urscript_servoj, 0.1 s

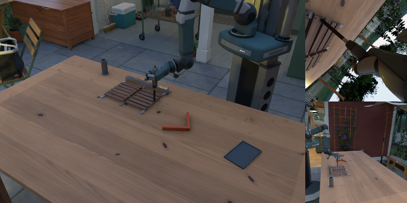R joints 12 60 125 -87 -91, 592 -144 169, 66 -75 -10, 74 66 -9, 0, tips 36 64 103, 20 37 69, 5 35 69. Torso joints 711. Base. Camera 1239 1015 880, -43 -71 -55, -85 52 -1
servoj([0.2031, 1.0458, 2.1773, -1.5228, -1.5816])
rq_move(255)
set_thumb([0.036, 0.064, 0.103])
set_index([0.020, 0.037, 0.069])
set_middle([0.005, 0.035, 0.069])
set_torso([0.711])
set_base([0.000, 0.000, 0.0000])

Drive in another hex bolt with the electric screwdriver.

servoj([0.2102, 1.0373, 2.1755, -1.5042, -1.5769])
set_thumb([0.035, 0.066, 0.102])
set_index([0.020, 0.045, 0.058])
set_middle([0.006, 0.043, 0.057])
set_base([0.000, 0.000, 0.0005])
